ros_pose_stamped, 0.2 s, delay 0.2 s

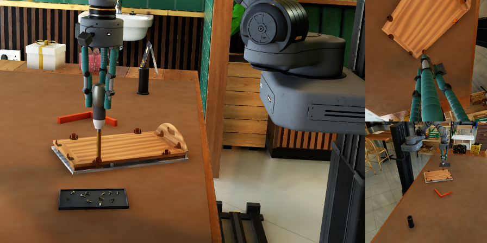R 530 -117 178, 1 1 -100, -90 -44 -2, 37. Base. Camera 337 1227 528, -1 -96 -28, -100 -1 6
pose: {position: {x: 0.5299, y: -0.1167, z: 0.1780}, orientation: {x: -0.849, y: 0.529, z: -0.001, w: 0.009}}
gripper: {position: 0.0366}
base: {forward: 0.0000, left: 0.0000, turn_left: 0.000}

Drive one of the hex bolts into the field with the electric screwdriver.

pose: {position: {x: 0.5290, y: -0.1180, z: 0.1720}, orientation: {x: -0.849, y: 0.528, z: 0.001, w: 0.002}}
gripper: {position: 0.0197}
